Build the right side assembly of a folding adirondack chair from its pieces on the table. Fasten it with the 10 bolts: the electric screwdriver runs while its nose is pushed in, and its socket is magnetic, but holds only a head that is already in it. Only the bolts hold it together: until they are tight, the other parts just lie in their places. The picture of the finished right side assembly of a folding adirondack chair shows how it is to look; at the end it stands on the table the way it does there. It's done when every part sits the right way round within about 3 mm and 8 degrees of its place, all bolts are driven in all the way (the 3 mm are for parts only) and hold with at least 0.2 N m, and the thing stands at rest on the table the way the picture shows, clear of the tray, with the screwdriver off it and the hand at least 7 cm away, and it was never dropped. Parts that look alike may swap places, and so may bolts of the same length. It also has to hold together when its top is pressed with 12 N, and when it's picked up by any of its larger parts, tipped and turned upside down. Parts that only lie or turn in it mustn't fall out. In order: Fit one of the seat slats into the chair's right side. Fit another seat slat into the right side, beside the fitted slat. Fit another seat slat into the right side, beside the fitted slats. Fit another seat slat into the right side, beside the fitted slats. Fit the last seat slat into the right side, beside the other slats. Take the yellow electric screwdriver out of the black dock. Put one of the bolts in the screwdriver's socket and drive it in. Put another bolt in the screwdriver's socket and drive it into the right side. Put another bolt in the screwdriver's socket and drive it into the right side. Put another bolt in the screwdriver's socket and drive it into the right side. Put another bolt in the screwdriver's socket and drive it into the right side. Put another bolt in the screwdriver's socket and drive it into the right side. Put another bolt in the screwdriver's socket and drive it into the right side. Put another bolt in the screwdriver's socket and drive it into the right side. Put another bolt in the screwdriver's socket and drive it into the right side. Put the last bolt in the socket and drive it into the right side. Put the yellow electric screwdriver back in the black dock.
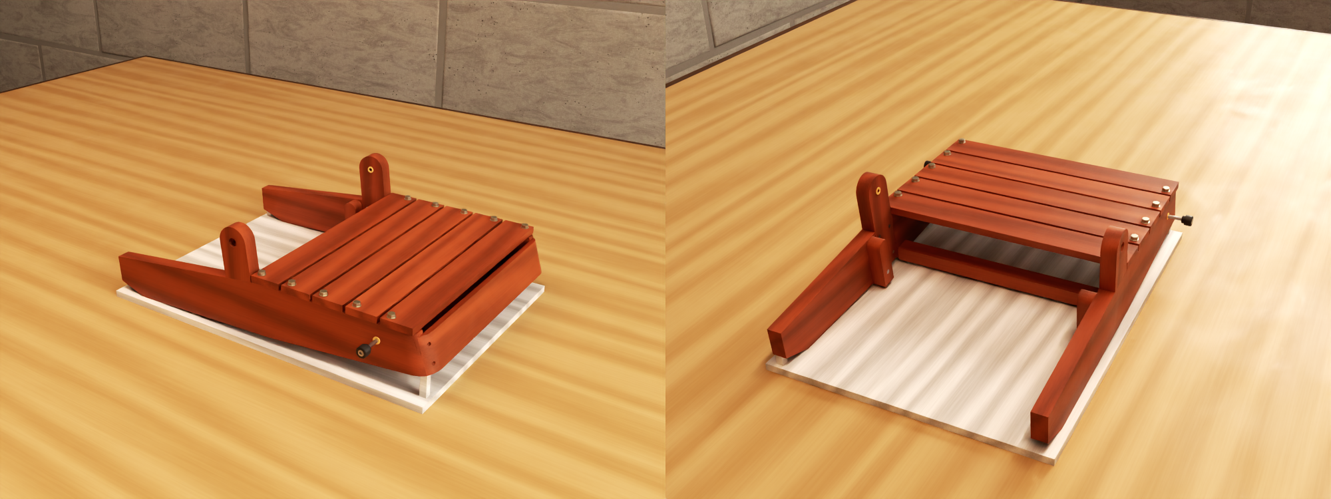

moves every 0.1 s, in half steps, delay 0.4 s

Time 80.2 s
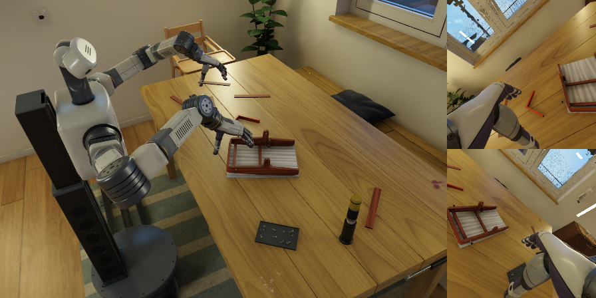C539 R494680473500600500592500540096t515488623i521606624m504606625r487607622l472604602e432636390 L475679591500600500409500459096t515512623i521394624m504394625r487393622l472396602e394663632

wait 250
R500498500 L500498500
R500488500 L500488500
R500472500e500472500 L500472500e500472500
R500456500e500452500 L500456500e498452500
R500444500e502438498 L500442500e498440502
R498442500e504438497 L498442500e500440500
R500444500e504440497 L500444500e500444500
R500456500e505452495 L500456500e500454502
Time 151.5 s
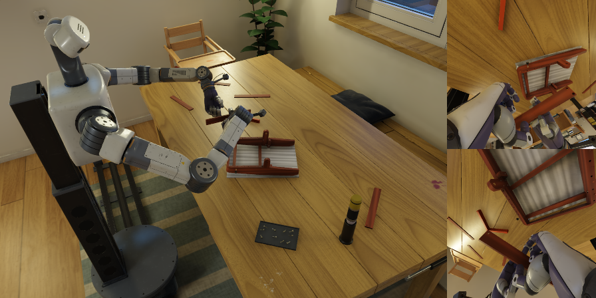C539 R492711567467505594498600494012t517529606i518565607m507545563r490543556l478541551e467692451 L484711572536502407505400500028t516483607i516423607m506457574r490460566l479461559e384685629

R528508487477480469500 L506508499523528482500
R526508485477480469500 L506510499523526480500
R526508485477482471500 L504508499525526480500e516482497
R526510485479482471500 L502510500525526482500
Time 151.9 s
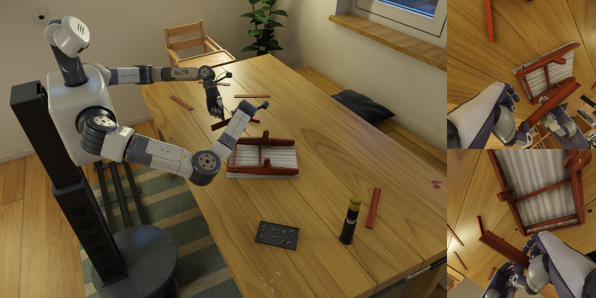C539 R496714564458523588517597483012t517529606i518565607m507545563r490543556l478541551e470686454 L484713572522512403493401486028t516483607i516423607m506457574r490460566l479461559e388684628

R526508487479480471500 L502508498523526482500
R526508487479480471500 L501510496523526482500
R526510487477480471500 L501510496523526482500
R526510487479480469500i502492496 L502508498523526482500
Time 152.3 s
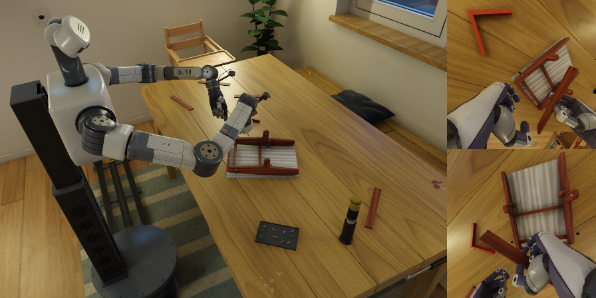C539 R501717561454545577539588472012t517529606i518565607m507545563r490543556l478541551e473680458 L484716572506526404476407473028t516483607i516423607m506457574r490460566l479461559e392682626

R526510487479480469500 L501508496523526480500
R526508485479482469500e506474511 L503508495523526480500
R524510486477482471500 L501510494523526482500
R524510486479482471500 L501510496523526482500
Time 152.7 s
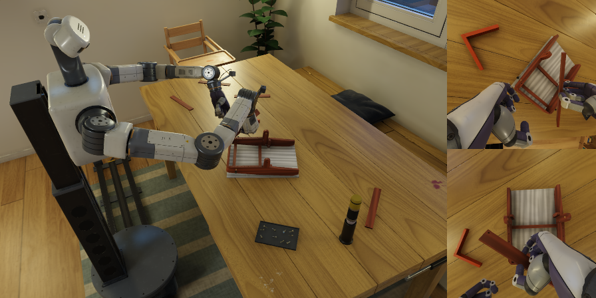C539 R507719558455564562559573467012t517529606i518565607m507545563r490543556l478541551e474675461 L484718571493542409459416465028t516483607i516423607m506457574r490460566l479461559e394679626

R522510486479480471500 L501510496525526482500
R522508488479480469500 L501510496525528482500
R520510488477480469500t501507498 L501508494523528482500
R520512488479480471500 L501510496523526480500
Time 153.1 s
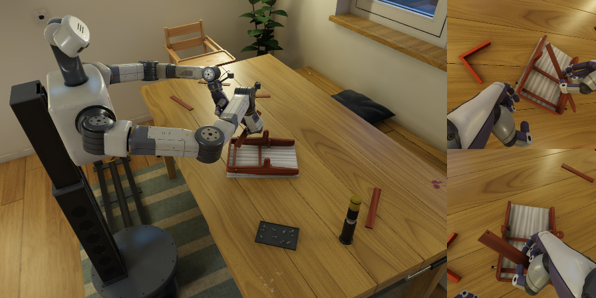C539 R512722554463581546577554467011t517529606i518565607m507545563r490543556l478541551e475670464 L484721571484557419442429461028t516483607i516423607m506457574r490460566l479461559e396677625

R520512486479480471500 L501510494523526480500
R522512486479480469500 L499510494523526482500
R520514486479482471500e503490506 L499508494523526482500e503488504
R518518489481484473500 L499510496523526482500
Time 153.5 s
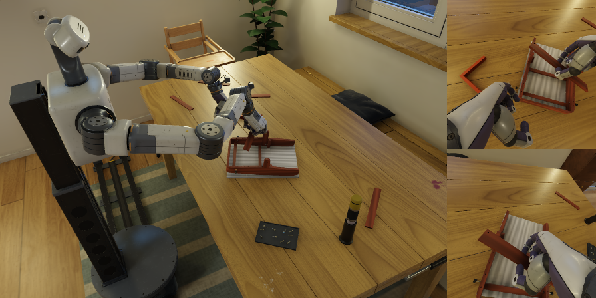C539 R517724551476593528590532472012t517528606i518565607m507545563r490543556l478541551e476667466 L484723571478572434426444463028t516483607i516423607m506457574r490460566l479461559e398676624

R515520491484486478500 L499510496523526480500
R509522492487490484500 L499512494523526480500
R505520495492494491500 L499512494523526482500
R504516497 L499510494523526482500
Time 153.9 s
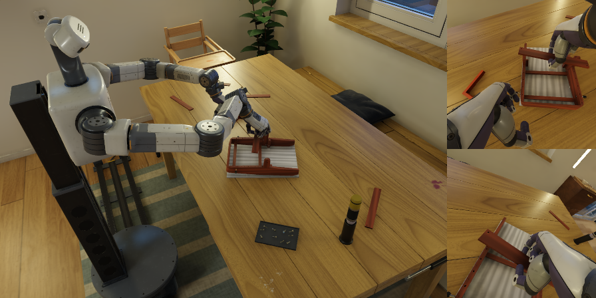C539 R522727548492599512598510482012t517528607i518565607m507545563r490543556l478541551e476666467 L484726570478584451413460470028t516483607i516423607m506457574r490460566l479461559e398675624

R502510500500498498500 L501510492523526482500
L499512492523526480500
L497512492523528482500
R500500500 L497512494523526482500
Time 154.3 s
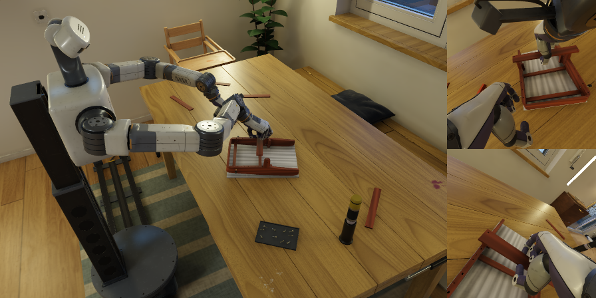C539 R524731546501600504599499488012t517528607i518565607m507545563r490543556l478541551e476667468 L484728570482593469405476481028t516483607i516423607m506457574r490460566l479461559e398674625

Rt501507497 L497510494521524482500
L497510496518520485500
L498508498512516490500
L500506498507510493500
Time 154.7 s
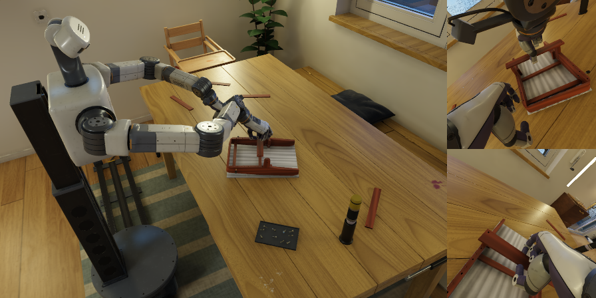C539 R524732546502600504599498488012t517528607i518565607m507545563r490543556l478541551e475667468 L484731569490599487401490497028t516483607i516423607m506457574r490460566l479461559e397674625

hold
L500502500502502500500
hold
Ri500493497
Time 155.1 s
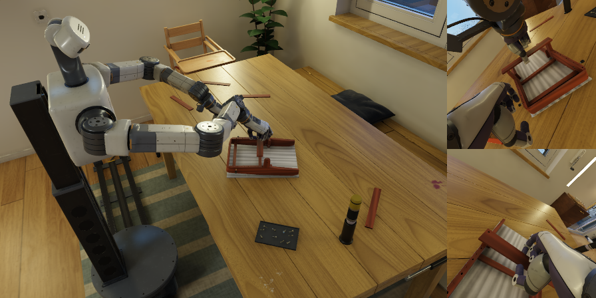C539 R524732546502600504599498488012t517528606i518565607m507545563r490543556l478541551e475667468 L484732569499600499400499510028t516483607i516423607m506457574r490460566l479461559e397675626

hold
hold
hold
hold
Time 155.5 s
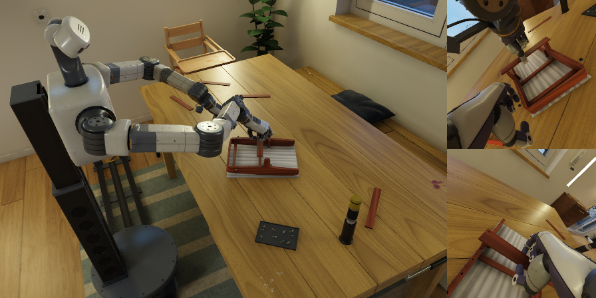C539 R524732546502600504599498488012t517528606i518565607m507545563r490543556l478541551e475667468 L484733569500600500401500511028t516483607i516423607m506457574r490460566l479461559e397675626

hold
hold
hold
hold
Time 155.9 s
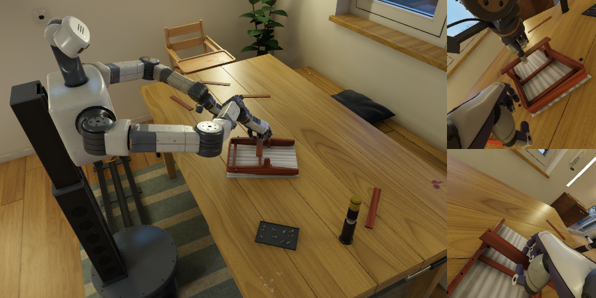C539 R524732546502600504599498488012t518528606i518565607m507545563r490543556l478541551e475667468 L484733569500600500401500511028t516483607i516423607m506457574r490460566l479461559e397675626

Rt500507497
hold
hold
hold
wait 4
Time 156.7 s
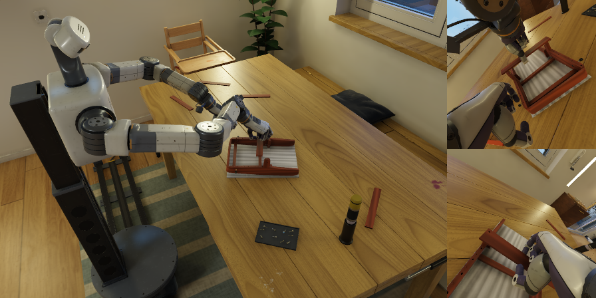C539 R524732546502600504599498488012t517528606i518565607m507545563r490543556l478541551e475667468 L484733569500600500401500511028t516483607i516423607m506457574r490460566l479461559e397675626

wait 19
Rt500507497
hold
hold
hold
hold
hold
R500502498
R500508498498500500500
R498516498498498502500
R496524501496496503500
R494532499496496503500
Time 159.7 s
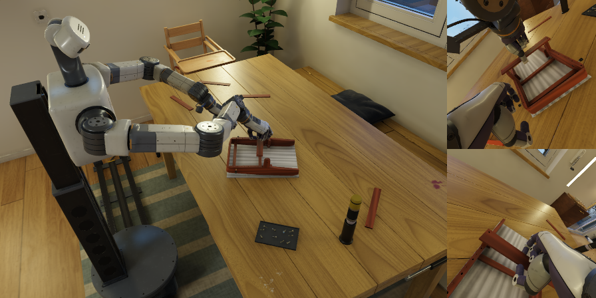C539 R524732546502600504599498488012t517528606i518565607m507545563r490543556l478541551e475667468 L484733569500600500401500511028t516483607i516423607m506457574r490460566l479461559e397675626

R494536499494496503500
R495536497494496503500
R498532498e497508509
R497528496496498503500 Le500494502
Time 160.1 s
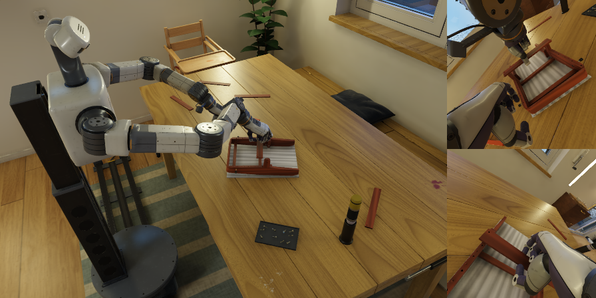C539 R524736546501600503600499490012t517528606i518565607m507545563r490543556l478541551e475669468 L484733569500600500401500511028t516483607i516423607m506457574r490460566l479461559e397675626

R500522498498498502500
R500520500
R500516500
R500508502
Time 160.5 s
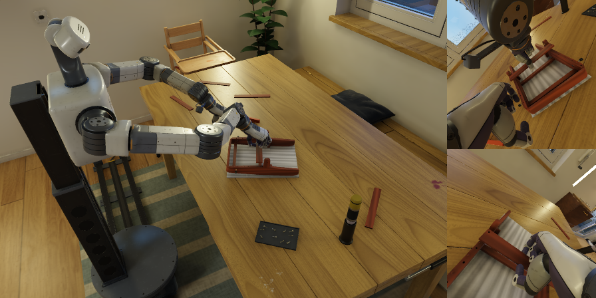C539 R523743545499600500600501492012t517528606i518565607m507545563r490543556l478541551e474672470 L484733569500600500401500511028t516483607i516423607m506457574r490460566l479461559e397675626

hold
R500502500
hold
R502502498
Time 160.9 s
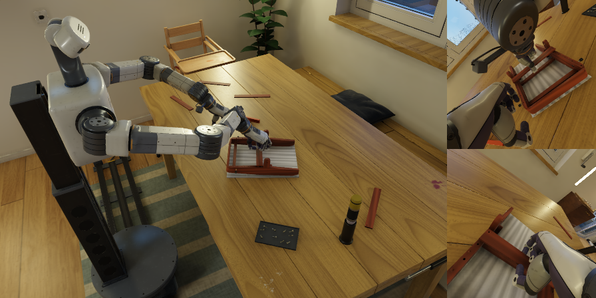C539 R523746545498600499600502493012t517528606i518565607m507545563r490543556l478541551e474673471 L484733569500600500401500511028t516483607i516423607m506457574r490460566l479461559e397674626

hold
hold
hold
hold
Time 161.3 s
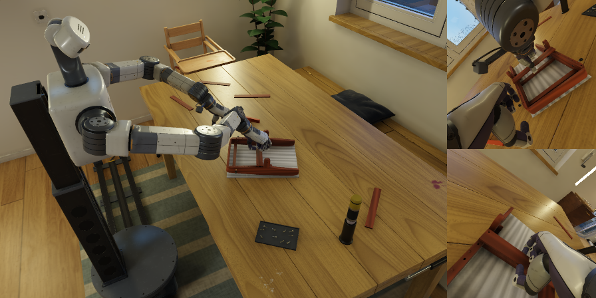C539 R523747545498600499600502493012t517528606i518565607m507545563r490543556l478541551e474673471 L484733569500600500401500511028t516483607i516423607m506457574r490460566l479461559e397674626

hold
hold
hold
hold
hold
hold
Rt500507497
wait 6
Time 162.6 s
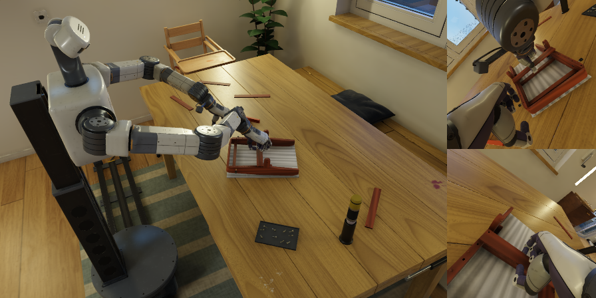C539 R523747545498600499600502493011t517529606i518565607m507545563r490543556l478541551e474673471 L484733569500600500401500511028t516483607i516423607m506457574r490460566l479461559e397674626

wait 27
R500502500500500498500
R498504500
R496504501502502498500
R498504500
hold
hold
R500502502
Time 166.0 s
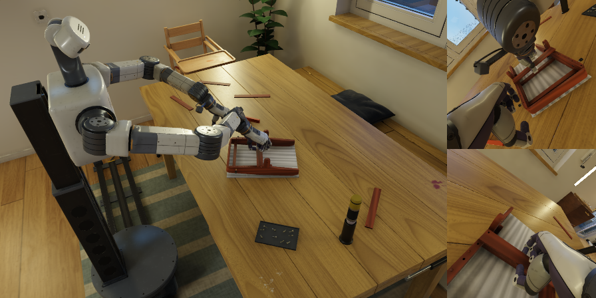C539 R523747545499600499600501493011t517529606i518565607m507545563r490543556l478541551e474674471 L484733569500600500401500511028t516483607i516423607m506457574r490460566l479461559e397674626

hold
Rt500504499i500496499
Rt500500501i500499500
Rt500498500i500502500
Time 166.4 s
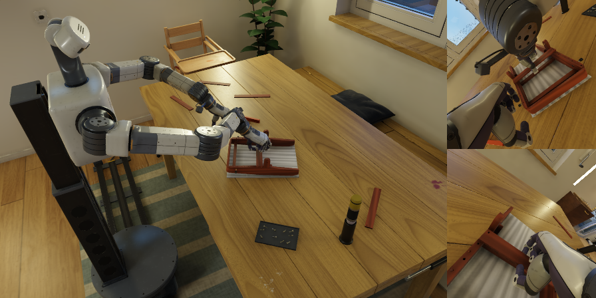C539 R523748545500600500600500492011t517529606i518565607m507545563r490543556l478541551e473674471 L484733569500600500401500511028t516483607i516423607m506457574r490460566l479461559e397674626

Rt500496500i500504500
Rt500496500
Rt500497500
Rm500499505r500499502l501498502
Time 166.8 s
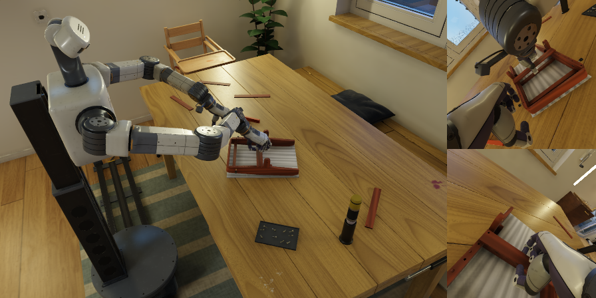C539 R523748545500600500600500492013t516528607i517566607m507545563r490543556l478541551e473674471 L484733569500600500401500511028t516483607i516423607m506457574r490460566l479461559e397674626

Ri499501500m500499506r500498506l500498505
R502500500t500499500m500500506r500498504l500499504
R504500499m500500506r500497504l500501504
R504498499m500500505r500498504l501500504
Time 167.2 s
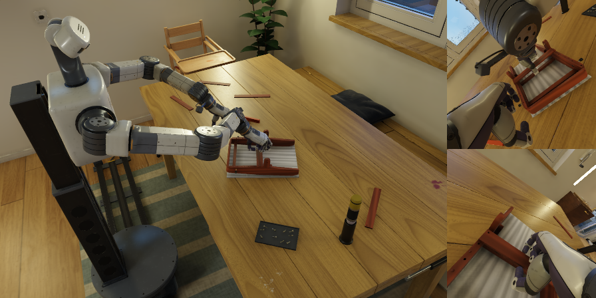C539 R523748545500600500600500492019t517524607i517570607m507545563r490543556l478541551e473674471 L484733569500600500401500511028t516483607i516423607m506457574r490460566l479461559e397674626

Rm500499504l501499504
R502498500
Rr500501502
hold
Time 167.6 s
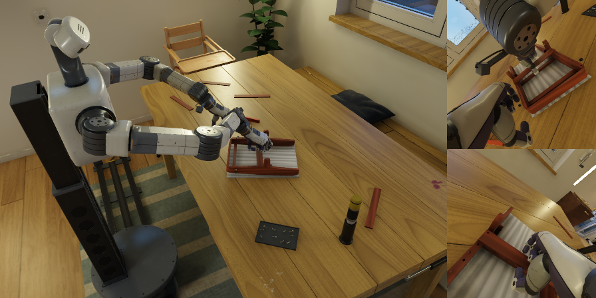C539 R523748545500600500600500492020t517523607i517570607m507544571r490540561l478540556e473674471 L484733569500600500401500511028t516483607i516423607m506457574r490460566l479461559e397674626

hold
hold
hold
hold
Rm500500501
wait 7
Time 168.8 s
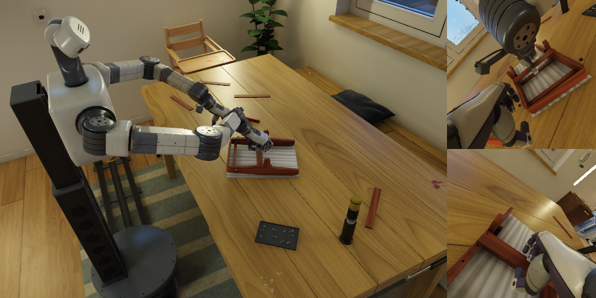C539 R523748545500600500600500492019t517523607i517570607m507543575r490540566l479539559e473674471 L484733569500600500401500511028t516483607i516423607m506457574r490460566l479461559e397674626

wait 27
R502500500
hold
R502500502
R502500502
hold
R502500500
hold
R502498500
hold
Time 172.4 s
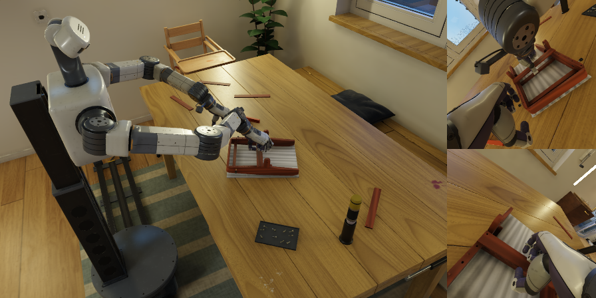C539 R524748545500600500600500492019t517523607i517570607m507543575r490540566l479539559e473674472 L484733569500600500401500511028t516483607i516423607m506457574r490460566l479461559e397674626

R502500500
hold
R502500500
R502500500
hold
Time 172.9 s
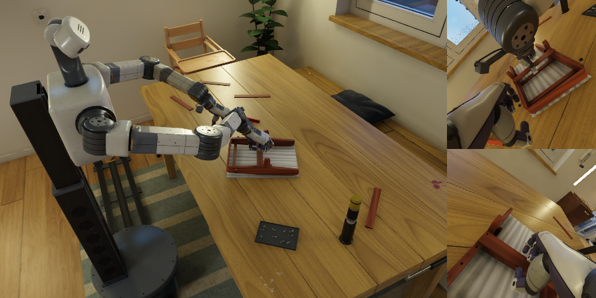C539 R524747545500600500600500492019t517523607i517570607m507543575r490540566l479539559e473674472 L484733569500600500401500511028t516483607i516423607m506457574r490460566l479461559e397674626

R498500500
R496498501t500499499i500502500
R496494501
R496490501t500499500
R498484500
